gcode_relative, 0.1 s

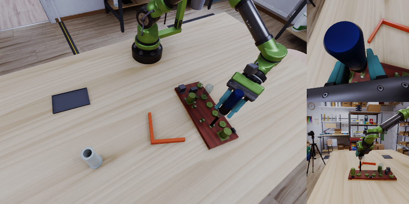R 526 -11 153, 18 -73 -66, -97 -24 0, 36. Camera 622 -380 588, -45 34 -83, 52 85 7

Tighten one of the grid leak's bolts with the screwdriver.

G91 G1 X0.3 Y0.4 Z-1.8 A0.0 B0.0 C0.0 S0.9
